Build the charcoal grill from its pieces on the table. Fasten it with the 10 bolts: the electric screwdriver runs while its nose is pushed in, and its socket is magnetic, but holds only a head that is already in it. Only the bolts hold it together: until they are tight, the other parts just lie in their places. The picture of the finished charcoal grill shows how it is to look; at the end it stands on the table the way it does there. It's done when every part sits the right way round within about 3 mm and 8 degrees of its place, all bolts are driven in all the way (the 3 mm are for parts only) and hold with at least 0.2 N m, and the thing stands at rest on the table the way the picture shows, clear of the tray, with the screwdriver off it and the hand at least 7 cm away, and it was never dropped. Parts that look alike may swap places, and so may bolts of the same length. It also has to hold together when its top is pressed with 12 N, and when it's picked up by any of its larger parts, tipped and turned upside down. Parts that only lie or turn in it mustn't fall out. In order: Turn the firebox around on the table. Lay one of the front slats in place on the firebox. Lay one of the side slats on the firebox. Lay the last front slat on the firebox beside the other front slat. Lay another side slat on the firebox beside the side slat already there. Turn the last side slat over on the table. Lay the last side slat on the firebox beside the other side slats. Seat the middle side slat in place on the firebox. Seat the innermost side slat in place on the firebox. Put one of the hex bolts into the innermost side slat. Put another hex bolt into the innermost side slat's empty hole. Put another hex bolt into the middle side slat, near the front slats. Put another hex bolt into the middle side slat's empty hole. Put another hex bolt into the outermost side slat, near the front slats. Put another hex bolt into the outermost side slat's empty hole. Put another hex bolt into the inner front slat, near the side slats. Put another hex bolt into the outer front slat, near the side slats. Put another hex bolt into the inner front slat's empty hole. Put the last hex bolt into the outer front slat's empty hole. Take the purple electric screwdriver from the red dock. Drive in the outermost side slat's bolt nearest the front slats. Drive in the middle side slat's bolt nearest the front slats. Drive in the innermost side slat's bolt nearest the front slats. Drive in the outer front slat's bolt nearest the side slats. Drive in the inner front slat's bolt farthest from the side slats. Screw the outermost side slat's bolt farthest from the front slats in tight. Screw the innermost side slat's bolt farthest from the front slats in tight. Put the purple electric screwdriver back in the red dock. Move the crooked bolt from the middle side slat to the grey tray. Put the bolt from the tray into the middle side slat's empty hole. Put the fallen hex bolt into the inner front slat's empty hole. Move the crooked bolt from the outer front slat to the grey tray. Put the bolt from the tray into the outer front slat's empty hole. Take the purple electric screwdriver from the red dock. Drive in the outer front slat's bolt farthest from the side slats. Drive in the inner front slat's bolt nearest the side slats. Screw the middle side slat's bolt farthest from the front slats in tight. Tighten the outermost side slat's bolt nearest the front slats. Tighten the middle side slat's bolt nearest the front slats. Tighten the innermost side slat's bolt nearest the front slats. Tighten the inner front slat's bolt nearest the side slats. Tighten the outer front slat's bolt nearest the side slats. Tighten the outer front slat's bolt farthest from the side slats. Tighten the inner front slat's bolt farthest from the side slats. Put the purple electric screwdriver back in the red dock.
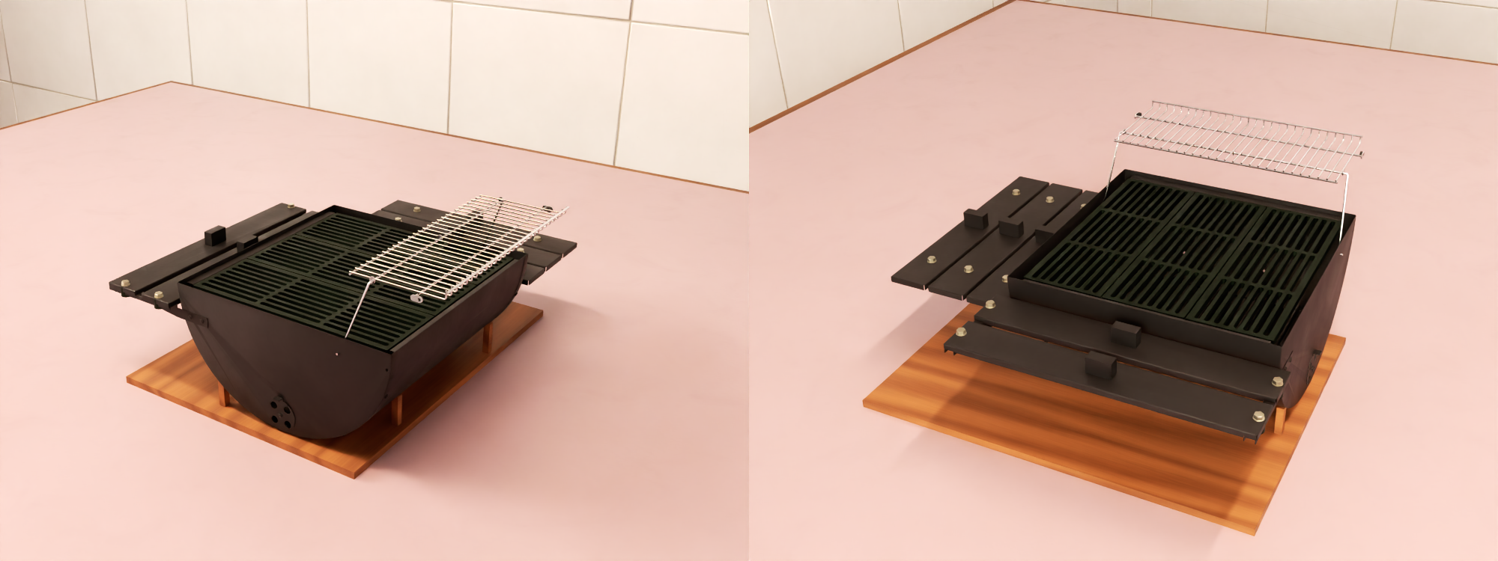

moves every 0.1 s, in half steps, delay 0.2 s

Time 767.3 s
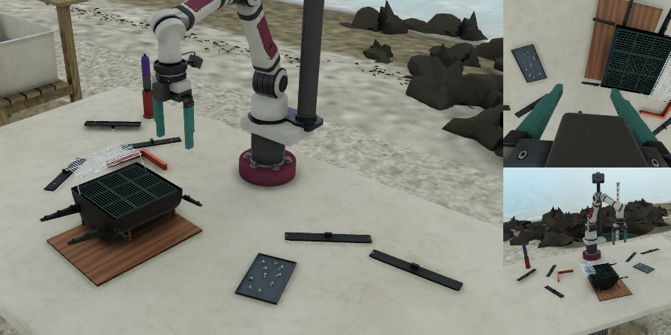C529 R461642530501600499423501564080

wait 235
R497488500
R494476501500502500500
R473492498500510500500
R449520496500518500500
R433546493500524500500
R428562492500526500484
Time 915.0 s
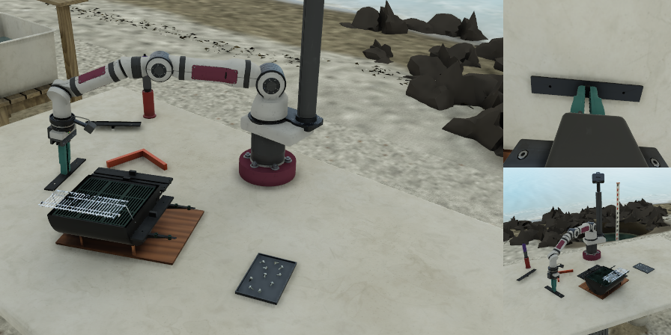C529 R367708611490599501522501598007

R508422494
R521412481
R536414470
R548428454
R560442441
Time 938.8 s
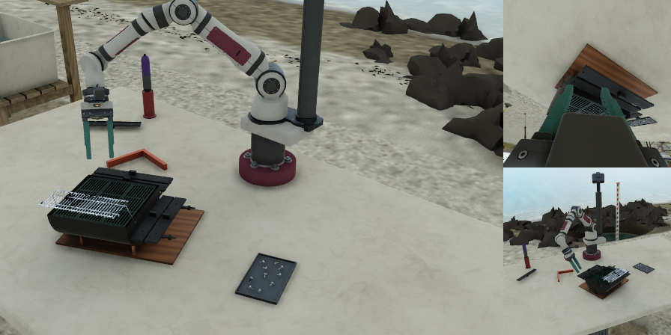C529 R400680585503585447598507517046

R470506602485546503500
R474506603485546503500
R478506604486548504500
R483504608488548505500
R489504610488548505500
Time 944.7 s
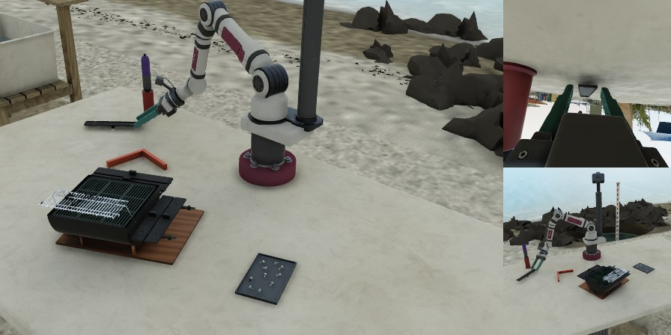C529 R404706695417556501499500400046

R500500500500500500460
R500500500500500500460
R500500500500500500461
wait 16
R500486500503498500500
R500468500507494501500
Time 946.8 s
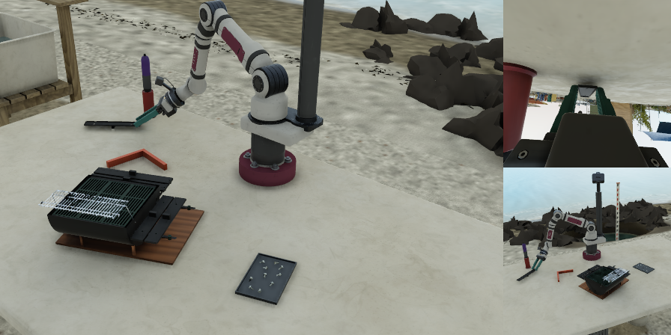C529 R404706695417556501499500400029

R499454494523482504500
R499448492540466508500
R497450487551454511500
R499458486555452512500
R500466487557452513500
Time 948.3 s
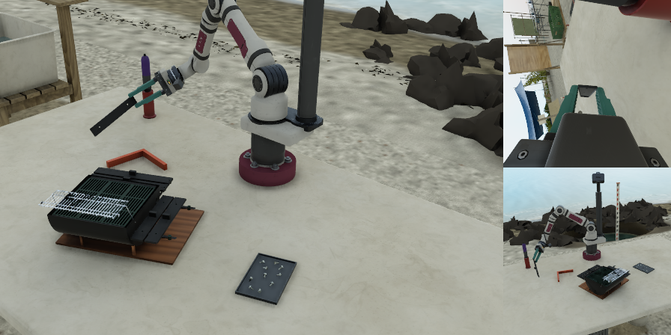C529 R403682687414543473541590514029

R499472492559456520500
R499468492557456522500
R498466493556454523500
R498468493556454523500
R496470492556454523500
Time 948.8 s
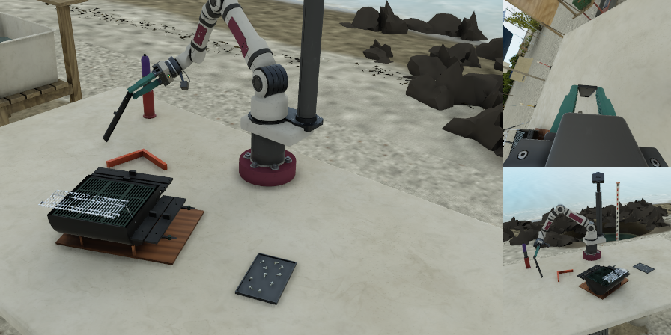C529 R404674684419544462506572570029

R497476495556456523500
R497480495555456525500
R497486495552456525500
R497490495549456522500
R497496497540464518500
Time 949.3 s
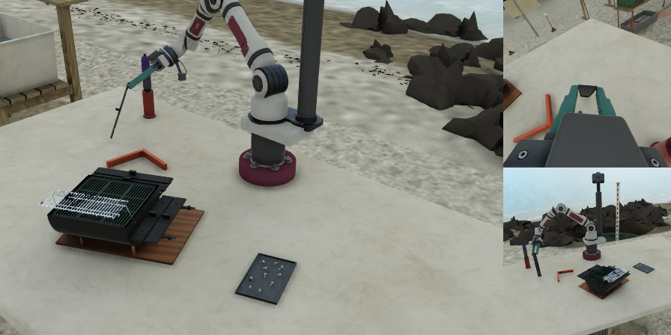C529 R403669683427549453461525588029

R498500499531474513500
R507512504522486502500
R520524514516496487500
R538540526521500468500
R557556537531500453500
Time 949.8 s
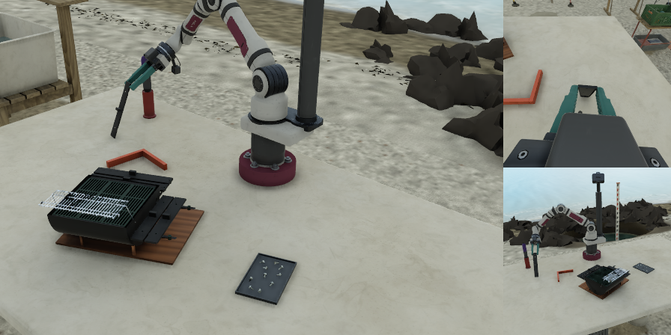C529 R405671684434558452442500581029

R564574542539500444500
R562584541540500440500
R556586539539500441500
R547590534536500447500
R534586525531500456500
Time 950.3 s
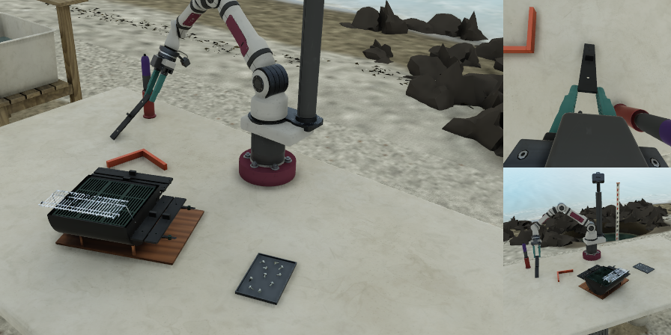C529 R420688694469592476441502581030

R522580518527500465500
R512564510522502474500
R507550504514502483500
R504536501509500489500
R503526500506500492500
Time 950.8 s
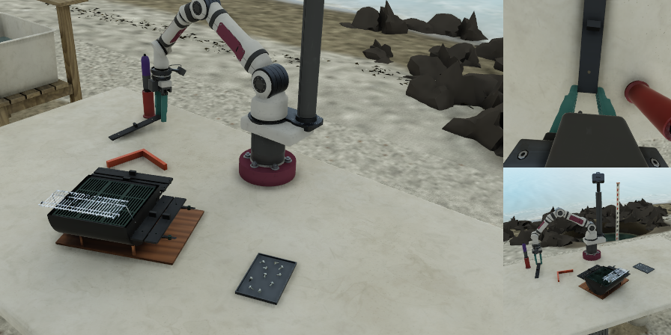C529 R426707699497600496442501582030

R502514501
hold
hold
R500500500501500498500
hold
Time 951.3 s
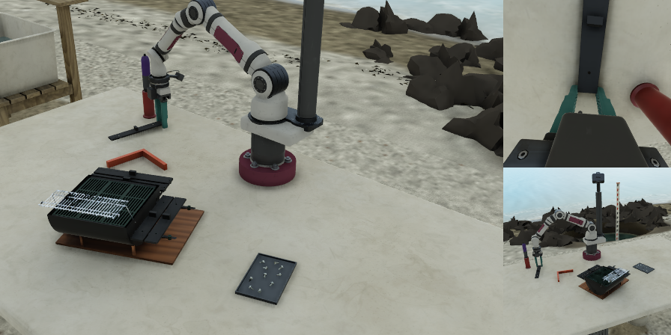C529 R426711699500600499442501582029

hold
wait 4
R500500500500500500515
R500500500500500500513
hold
hold
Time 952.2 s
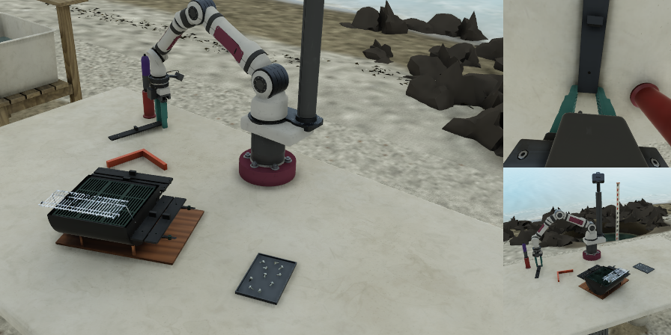C529 R426711699500600499442501582036

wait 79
R498492499
R497474497
R482462487
R456456469
R433460452498500499490
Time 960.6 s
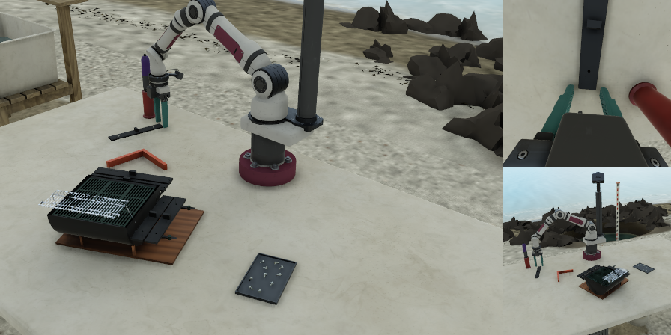C529 R425707698500600499442501582042

R423474446
R430492452
R454510467
R477516484
R491510495
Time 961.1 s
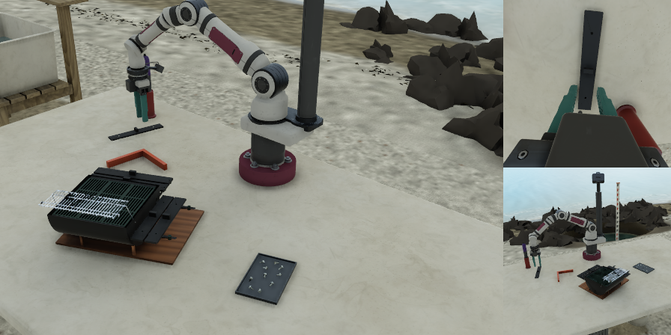C529 R409700687502600499442501581032

hold
hold
hold
hold
hold
hold
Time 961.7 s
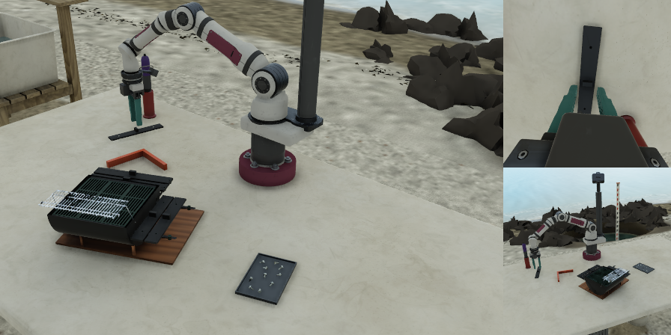C529 R407702685501600499442501581032

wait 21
R498508499
R497516497
R495524496
R495528496
R497524497
R498516499
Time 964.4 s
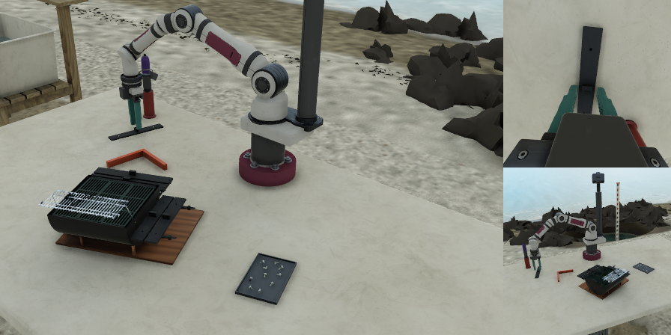C529 R406707685501600499442502581032

R500510500
hold
hold
R500500500500498500468
hold
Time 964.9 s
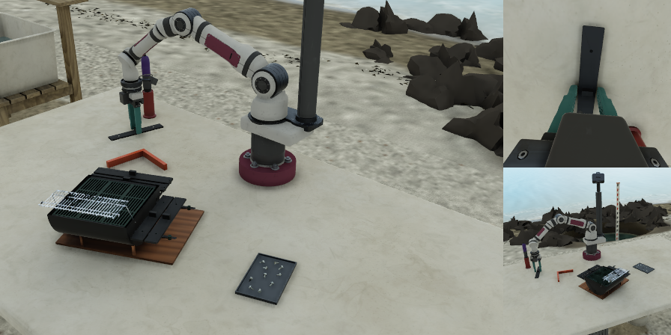C529 R406710685501600499442501581032

hold
hold
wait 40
R500496500
R500482500
R500462500
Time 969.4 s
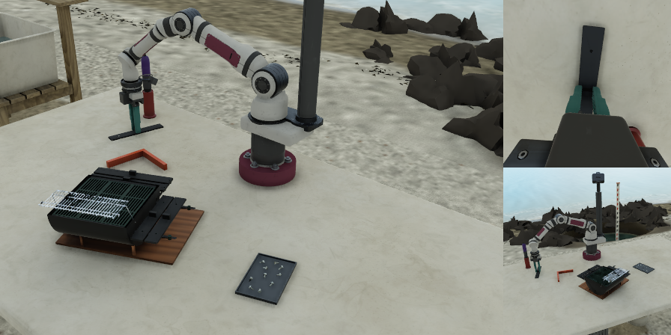C529 R406710685501600499441502581017

R499436494
R496416486
R487410466500496500500
R479416444500494500500
R472434424498492499500
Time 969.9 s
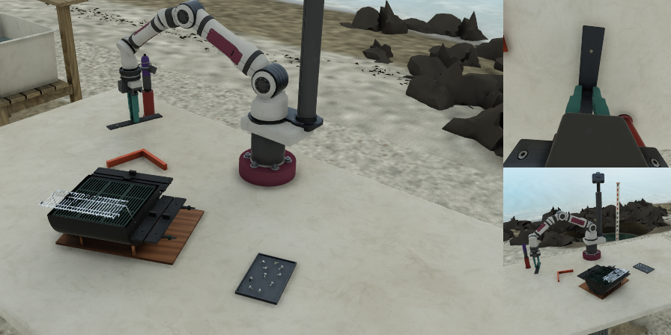C529 R405694682500600499441501581017

R468456411498490499500
R467472399498490499500
R471482398497488500500
R475486396497488500500
R480486392497490500500
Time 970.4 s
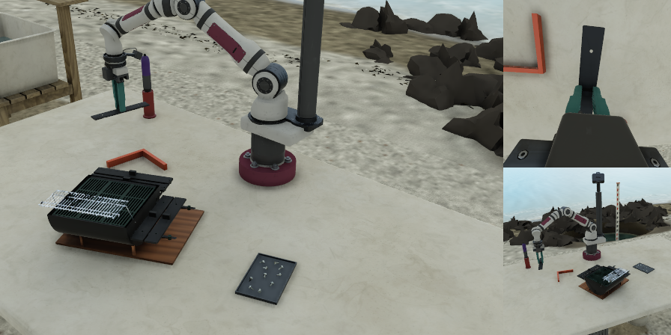C529 R398681663501600500435501576017

R486486392497490500500
R491484391499488502500
R496484392500488500500
R500484393498488499500
R507484391497488497500
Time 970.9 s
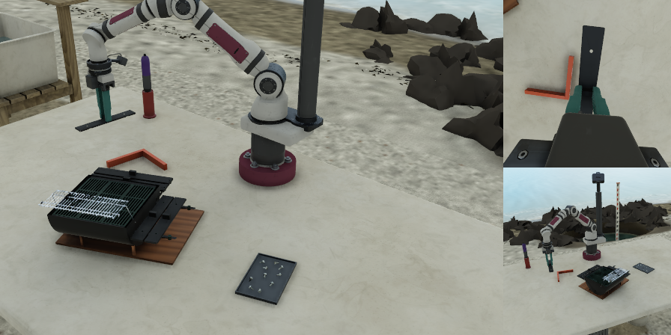C529 R394677632500600500427500568017

R511486392497488500500
R517486392497490500500
R524486393498490499500
R530484395498488499500
R534484396498488499500
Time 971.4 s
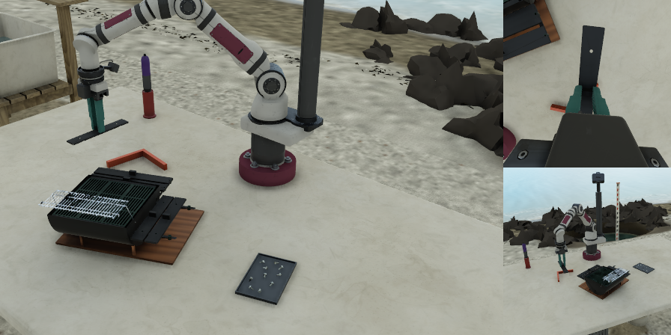C529 R397673604501600500421501561017

R539486397498488499500
R542486400497488500500
R548484402497488500500
R554484404498488499500
R558484405498488499500
